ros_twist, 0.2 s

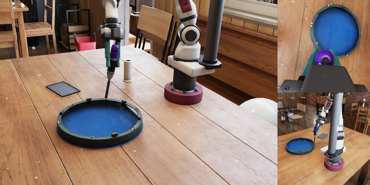R 321 -47 185, 15 39 -91, 98 4 18, 30. Camera 787 1018 585, -44 -80 -41, -88 47 3

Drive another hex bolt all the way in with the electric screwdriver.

twist: {linear: {x: 0.035, y: -0.006, z: 0.010}, angular: {x: 0.02, y: 0.24, z: 0.00}}
gripper: {position: 0.000}
